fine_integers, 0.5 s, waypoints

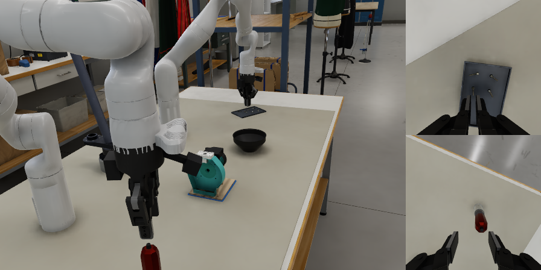R 511 -493 251, -1 2 -100, 39 -92 -3, 52. L 279 722 54, 0 0 -100, 88 -47 0, 8. Camera 821 -890 605, -41 82 -39, 90 42 -6
51120,-49323,25104,-30521,-6193,137,5223,27937,72207,5387,26902,16168,-27,800

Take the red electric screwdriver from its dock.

51318,-51066,23942,-30635,-6193,162,5223,27938,72200,5390,26848,16127,-59,833
